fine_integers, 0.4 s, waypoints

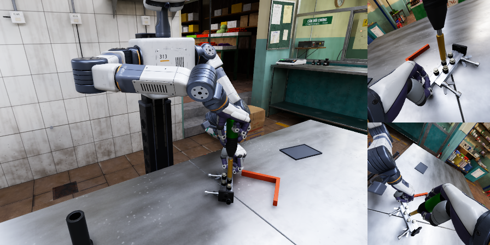R 587 -52 193, -10 8 -99, 18 98 6, 29, tips 16 26 124, 23 69 125, 6 71 125, -10 43 56, -21 42 51. L 525 13 10, 10 -26 -96, -95 -31 -2, 0, tips 18 -44 101, 20 -51 104, 7 -45 62, -10 -43 56, -21 -41 51. Camera 1041 -486 474, -81 48 -35, 51 86 -2
58708,-5194,19324,-2732,-30165,-1049,2882,1592,2607,12372,2325,6904,12508,638,7074,12475,-1024,4303,5616,-2146,4151,5120,52536,1272,1009,24079,-17438,3541,0,1757,-4448,10129,1997,-5057,10400,667,-4520,6242,-1009,-4323,5589,-2139,-4147,5079

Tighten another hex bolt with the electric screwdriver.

58977,-5261,19082,-2729,-30143,-1049,1376,1774,5010,11569,2225,5696,12179,672,5870,12064,-1037,4331,5598,-2085,4065,5157,52318,1405,-699,24080,-17384,3222,13,1801,-4611,10345,2000,-4694,10472,662,-4496,6317,-1013,-4327,5580,-2105,-4099,5105
